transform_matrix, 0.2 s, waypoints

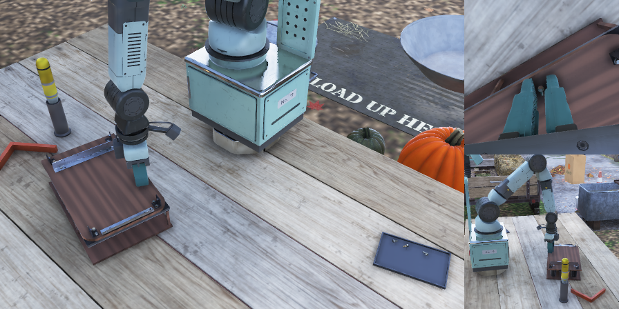R 368 -5 85, 0 0 -100, 57 82 0, 14. Camera 835 708 871, -56 -51 -66, -67 75 -1
matrix: -0.821 0.571 -0.001 0.368 0.571 0.821 0.000 -0.005 0.001 -0.001 -1.000 0.085; gripper: 0.014

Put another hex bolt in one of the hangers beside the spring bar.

matrix: -0.822 0.569 -0.001 0.369 0.569 0.822 0.001 -0.006 0.001 0.000 -1.000 0.086; gripper: 0.021
